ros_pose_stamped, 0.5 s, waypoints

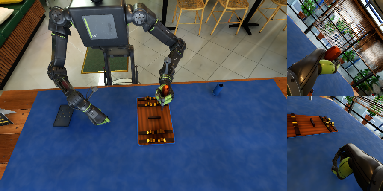R 509 -2 27, -17 21 -96, 76 65 1, 0, tips 18 39 106, 20 51 108, 7 45 63, -10 42 57, -22 41 52. L 552 271 280, 64 -77 5, -76 -64 -11, 0, tips 35 -64 102, 20 -37 68, 5 -36 68, -9 -32 64, -22 -30 62. Base. Camera 860 225 824, -53 0 -85, 4 100 -2
right_pose: {position: {x: 0.5086, y: -0.0022, z: 0.0275}, orientation: {x: -0.417, y: -0.899, z: -0.061, w: 0.124}}
right_gripper: {position: 0.0000}
right_thumb: {thumb_x: 0.0177, thumb_y: 0.0387, thumb_z: 0.1062}
right_index: {index_x: 0.0198, index_y: 0.0513, index_z: 0.1080}
right_middle: {middle_x: 0.0066, middle_y: 0.0447, middle_z: 0.0634}
right_ring: {ring_x: -0.0101, ring_y: 0.0424, ring_z: 0.0568}
right_little: {little_x: -0.0218, little_y: 0.0411, little_z: 0.0518}
left_pose: {position: {x: 0.5515, y: 0.2711, z: 0.2798}, orientation: {x: 0.608, y: -0.327, z: 0.670, w: 0.272}}
left_gripper: {position: 0.0000}
left_thumb: {thumb_x: 0.0351, thumb_y: -0.0637, thumb_z: 0.1024}
left_index: {index_x: 0.0201, index_y: -0.0372, index_z: 0.0684}
left_middle: {middle_x: 0.0055, middle_y: -0.0357, middle_z: 0.0683}
left_ring: {ring_x: -0.0090, ring_y: -0.0317, ring_z: 0.0642}
left_little: {little_x: -0.0218, little_y: -0.0301, little_z: 0.0619}
base: {forward: 0.0000, left: 0.0000, turn_left: 0.000}

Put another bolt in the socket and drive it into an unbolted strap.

right_pose: {position: {x: 0.5198, y: -0.0026, z: 0.0698}, orientation: {x: -0.599, y: -0.750, z: -0.180, w: 0.216}}
right_thumb: {thumb_x: 0.0179, thumb_y: 0.0427, thumb_z: 0.1040}
right_index: {index_x: 0.0203, index_y: 0.0478, index_z: 0.1060}
right_middle: {middle_x: 0.0066, middle_y: 0.0448, middle_z: 0.0638}
right_ring: {ring_x: -0.0102, ring_y: 0.0423, ring_z: 0.0571}
right_little: {little_x: -0.0215, little_y: 0.0414, little_z: 0.0522}
left_pose: {position: {x: 0.5538, y: 0.1821, z: 0.3412}, orientation: {x: 0.605, y: -0.329, z: 0.673, w: 0.270}}
left_thumb: {thumb_x: 0.0346, thumb_y: -0.0657, thumb_z: 0.1015}
left_index: {index_x: 0.0218, index_y: -0.0471, index_z: 0.0583}
left_middle: {middle_x: 0.0053, middle_y: -0.0457, middle_z: 0.0583}
left_ring: {ring_x: -0.0104, ring_y: -0.0437, ring_z: 0.0523}
left_little: {little_x: -0.0221, little_y: -0.0407, little_z: 0.0460}
base: {forward: 0.0000, left: 0.0001, turn_left: 0.000}
